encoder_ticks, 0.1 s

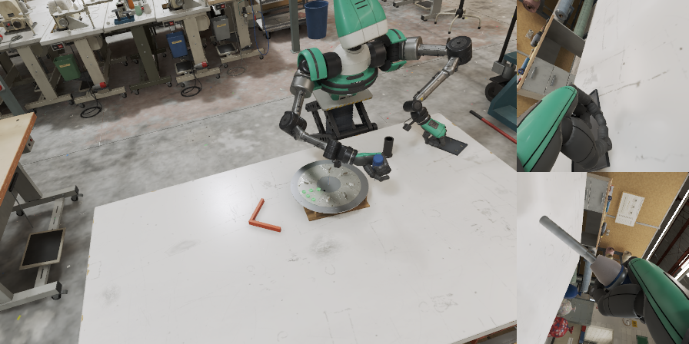R joints 69 36 -33 68 103 -47 -120, 770 -197 166, 89 18 -41, -12 98 17, 0, tips 35 64 103, 20 37 69, 6 36 69, -9 32 64, -22 30 62. L joints 119 39 -121 115 56 -91 112, 519 196 16, -7 20 -98, -82 -57 -6, 0, tips 18 -39 106, 19 -51 108, 7 -45 63, -11 -43 56, -22 -42 51. Torso joints 148. Base. Camera 1562 -770 1064, -75 12 -66, 26 96 -13
2831,2457,1669,2824,3225,1515,686,0,35,64,103,20,37,69,6,36,69,-9,32,64,-22,30,62,3398,2492,674,3356,2690,1011,3319,0,18,-39,106,19,-51,108,7,-45,63,-11,-43,56,-22,-42,51,148,0,0,2048

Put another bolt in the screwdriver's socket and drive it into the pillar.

2854,2416,1637,2787,3254,1503,719,0,34,66,102,21,43,56,6,43,57,-10,42,54,-21,39,49,3432,2515,635,3401,2619,1113,3180,0,18,-45,103,20,-46,104,7,-45,63,-11,-43,56,-22,-42,51,148,0,0,2048
